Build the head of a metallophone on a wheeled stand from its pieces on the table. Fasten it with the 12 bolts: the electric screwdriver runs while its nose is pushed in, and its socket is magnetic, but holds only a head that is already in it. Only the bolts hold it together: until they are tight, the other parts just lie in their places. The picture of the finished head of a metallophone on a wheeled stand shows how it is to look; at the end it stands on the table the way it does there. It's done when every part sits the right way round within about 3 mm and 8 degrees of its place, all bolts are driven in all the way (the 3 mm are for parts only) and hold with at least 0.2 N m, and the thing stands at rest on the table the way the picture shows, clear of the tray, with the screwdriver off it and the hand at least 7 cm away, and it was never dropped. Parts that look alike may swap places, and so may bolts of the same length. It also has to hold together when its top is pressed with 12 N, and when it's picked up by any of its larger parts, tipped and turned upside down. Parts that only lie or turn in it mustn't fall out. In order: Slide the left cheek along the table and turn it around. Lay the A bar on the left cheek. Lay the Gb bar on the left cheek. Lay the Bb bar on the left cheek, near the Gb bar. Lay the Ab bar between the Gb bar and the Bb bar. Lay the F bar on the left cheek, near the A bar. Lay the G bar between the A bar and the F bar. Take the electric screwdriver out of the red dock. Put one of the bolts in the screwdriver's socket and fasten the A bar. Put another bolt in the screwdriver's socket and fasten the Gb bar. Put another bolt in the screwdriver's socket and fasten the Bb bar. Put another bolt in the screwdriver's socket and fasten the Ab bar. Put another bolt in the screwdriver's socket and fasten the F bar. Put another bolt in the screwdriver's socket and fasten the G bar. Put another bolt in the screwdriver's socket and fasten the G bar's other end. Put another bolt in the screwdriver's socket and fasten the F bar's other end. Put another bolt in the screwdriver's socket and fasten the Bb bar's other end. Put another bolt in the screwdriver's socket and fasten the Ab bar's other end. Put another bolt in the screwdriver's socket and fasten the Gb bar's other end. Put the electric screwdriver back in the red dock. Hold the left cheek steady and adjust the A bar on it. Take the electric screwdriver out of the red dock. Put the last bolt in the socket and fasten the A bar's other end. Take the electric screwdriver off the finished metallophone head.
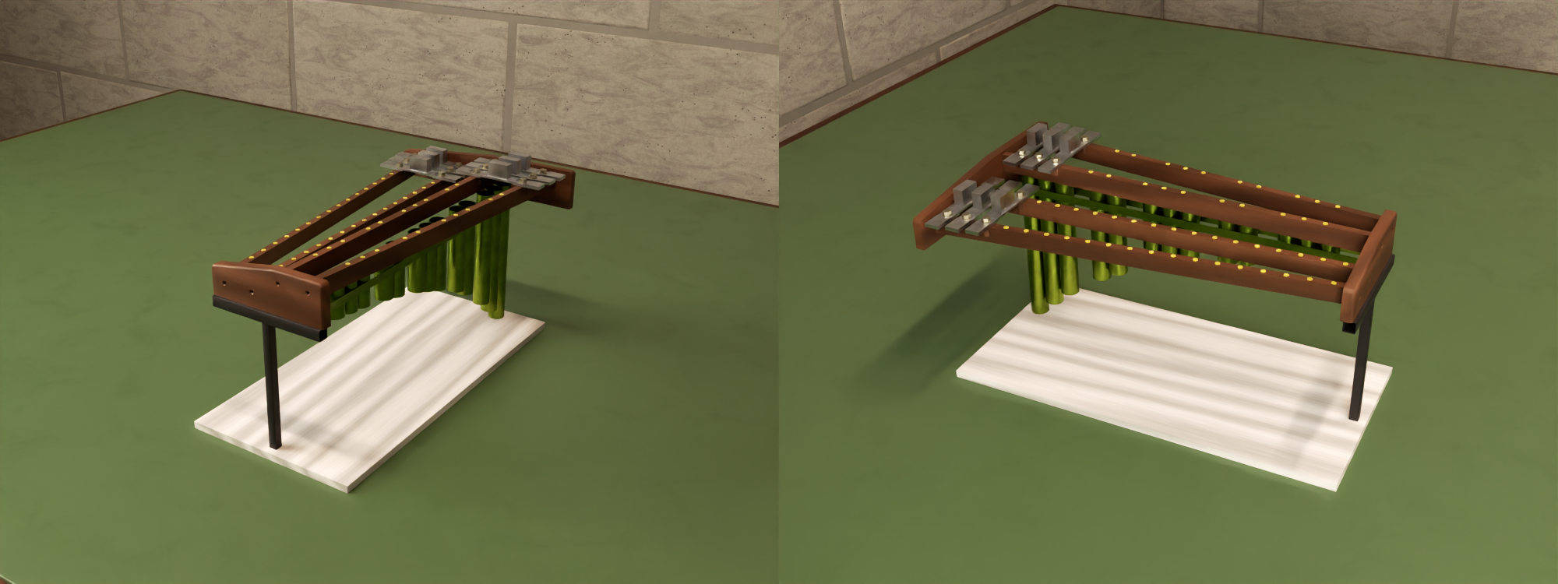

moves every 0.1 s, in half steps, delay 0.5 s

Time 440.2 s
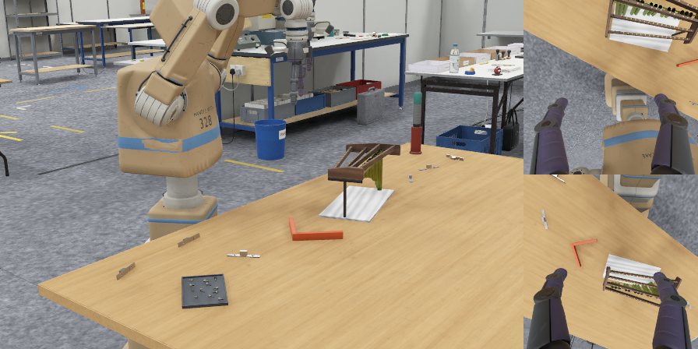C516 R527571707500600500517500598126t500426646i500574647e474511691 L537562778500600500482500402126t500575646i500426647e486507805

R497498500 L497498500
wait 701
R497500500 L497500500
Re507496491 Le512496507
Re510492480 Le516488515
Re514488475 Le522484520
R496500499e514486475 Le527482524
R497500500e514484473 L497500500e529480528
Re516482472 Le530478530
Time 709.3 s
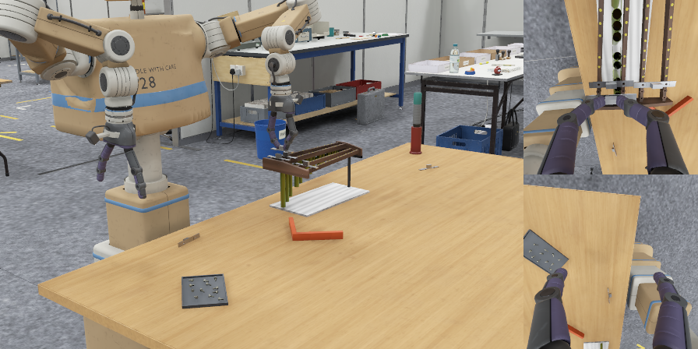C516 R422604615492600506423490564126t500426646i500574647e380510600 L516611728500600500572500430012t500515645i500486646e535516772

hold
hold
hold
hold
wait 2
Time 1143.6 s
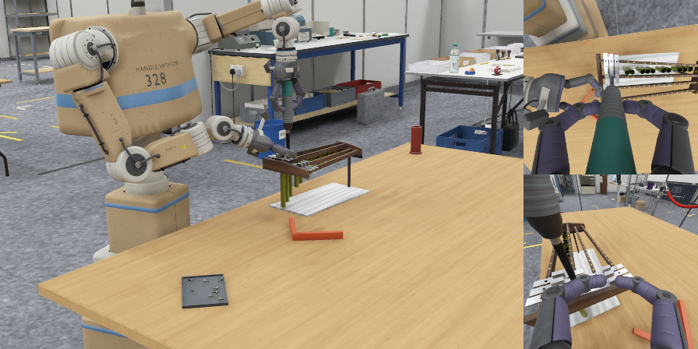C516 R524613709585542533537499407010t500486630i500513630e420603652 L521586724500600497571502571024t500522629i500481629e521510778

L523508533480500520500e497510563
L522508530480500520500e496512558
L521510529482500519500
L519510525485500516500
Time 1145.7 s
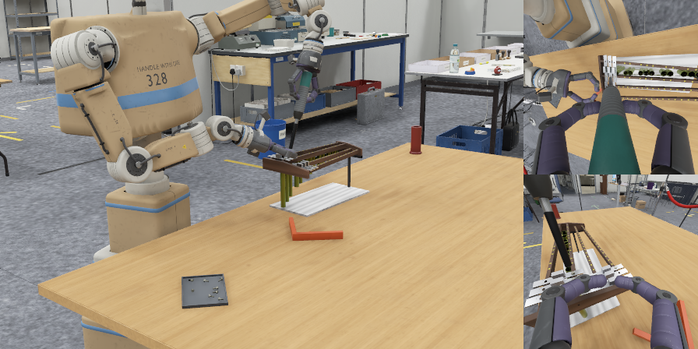C516 R524613709585542533537499407010t500486630i500513630e419603652 L531580736476594475566535566023t500522630i500481630e516508799

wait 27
R493494489494494498500 L496492495502500497500
R481488465480480490500e500500442 L492482484511504489500
R471488437466466481500 L486472472520506480500e490450447
R462492415456456476500 L482464461524508476500e482434428
R458496404450450476500 L482464461525508474500e474432419
R456494397447448477500 L486468466524508473500
R452496395448446480500 L491476475519506479500
R451498396449446481500e492422373 L494484488e487478462
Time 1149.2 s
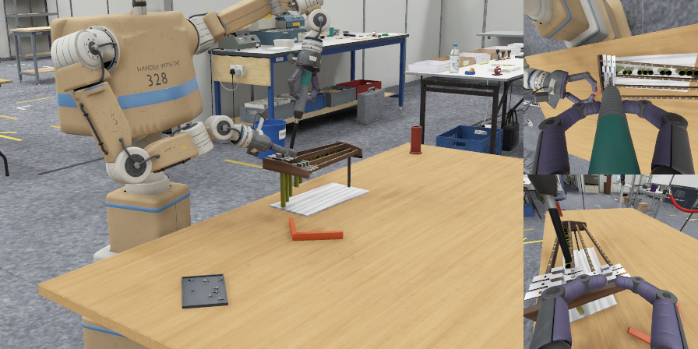C516 R522612705583541537545488411010t500486630i500513630e418603641 L531579734481596480569528567023t500522630i500481630e516503793

R452500399451448485500
R449498402453448486500 L498496503
R449496405455448490500 L498498503500500500500
R452494402455450493500
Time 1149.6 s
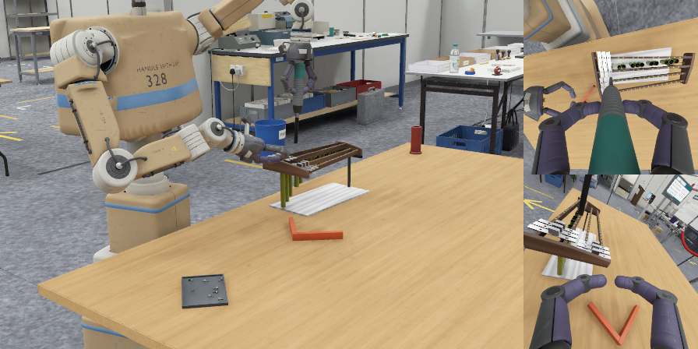C516 R512611682574544551567447448010t500486630i500513630e415594613 L529572726500600499576501565023t500522630i500481630e511491778

R454492396455450496500
R454492399457452497500
R453492400460454499500
R452496402460456502500
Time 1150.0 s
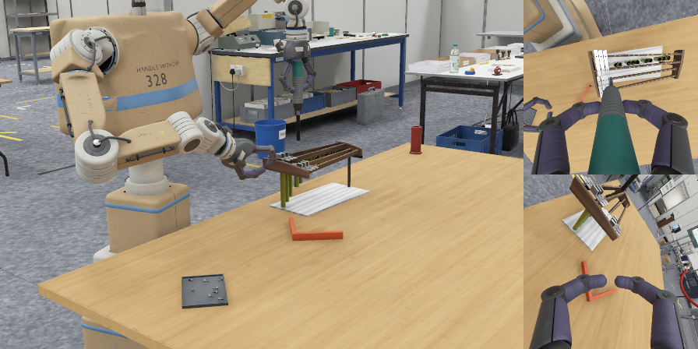C516 R503612664562553558571430489010t500486630i500513630e412578594 L529572726500600500576500565023t500522630i500481630e510490777

R455496404461458505500e516430479
R453494403463460509500e520418480
R453490403465464513500e521416486
R453492400465466513500e522420492
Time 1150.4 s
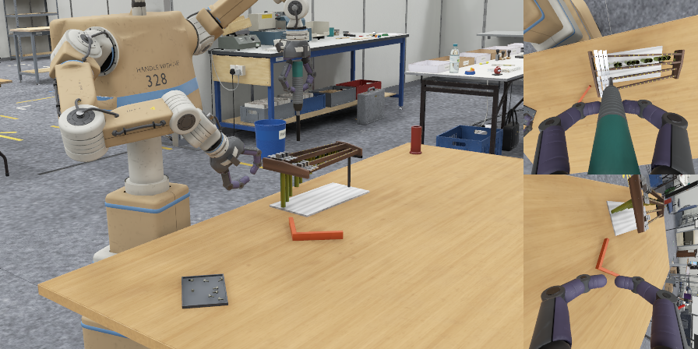C516 R493611643544569557563431535010t500486630i500513630e411563585 L529572726500600500576500565023t500522630i500481630e510490777

R453498403468468516500e524428498
R454510409468472518500e529440502
R458530420470476520500e538454509
R472560448474480520500e555476520
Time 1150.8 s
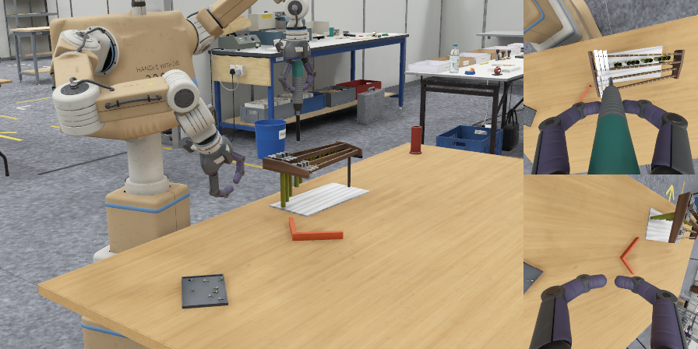C516 R483611622526584547550447568010t500486630i500513630e413548580 L529572726500600500576500565023t500522630i500481630e510490777

R487586475476482522500e577492532 Le502498494
R495606494477486523500
R500604500478490521500
R499600504482492519500
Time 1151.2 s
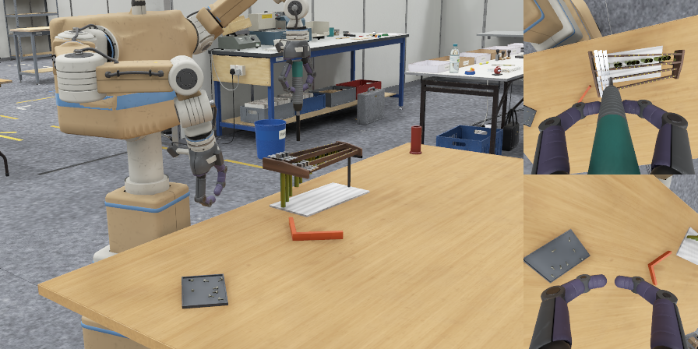C516 R474613602508595531538469587010t500486630i500513630e416536580 L529572726500600500576499565023t500522630i500481630e510490777

R498592503487496517500
R498578503490498513500
R498554503492498507500
R498526503
